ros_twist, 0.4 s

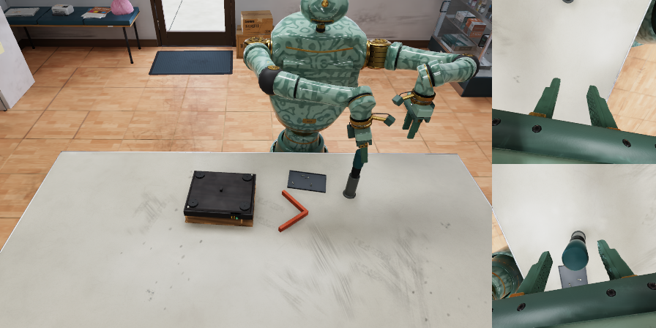R 522 129 213, 1 25 -97, 100 -8 -1, 67. L 464 285 262, 0 0 -100, -100 -2 0, 40. Base. Camera 1440 -239 991, -73 -2 -68, -3 100 0

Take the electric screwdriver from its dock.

right_twist: {linear: {x: -0.002, y: -0.002, z: -0.116}, angular: {x: 0.00, y: 0.00, z: 0.00}}
right_gripper: {position: 0.053}
left_twist: {linear: {x: 0.000, y: 0.000, z: 0.000}, angular: {x: 0.00, y: 0.00, z: 0.00}}
left_gripper: {position: 0.040}
cmd_vel: {linear: {x: 0.000, y: 0.000}, angular: {z: 0.000}}
